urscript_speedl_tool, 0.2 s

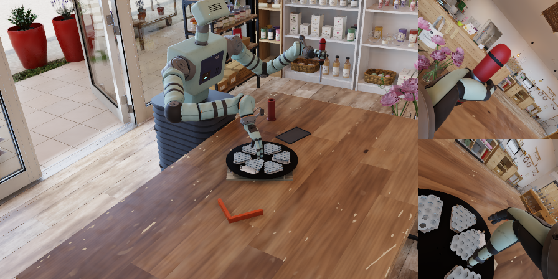R 133 906 1530, 1 100 -2, 24 -2 -97, 81, tips 12 -10 103, 18 89 104, 3 90 105. L 512 705 2064, -12 -2 -99, -99 -9 12, 0, tips 29 -54 86, 17 -33 55, 5 -34 54. Base. Camera 1007, -3 48 88, 100 7 0

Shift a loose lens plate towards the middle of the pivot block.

speedl(in_tool([0.000, 0.000, 0.000, 0.00, 0.00, 0.00]), a=5) # right
rq_move(0) # right
set_thumb([0.000, 0.000, 0.000]) # right
set_index([0.000, 0.000, 0.000]) # right
set_middle([0.000, 0.000, 0.000]) # right
speedl(in_tool([0.000, 0.000, 0.000, 0.00, 0.00, 0.00]), a=5) # left
rq_move(255) # left
set_thumb([0.000, 0.000, 0.000]) # left
set_index([0.000, 0.000, 0.000]) # left
set_middle([0.000, 0.000, 0.000]) # left
set_base([0.000, 0.000, 0.00])
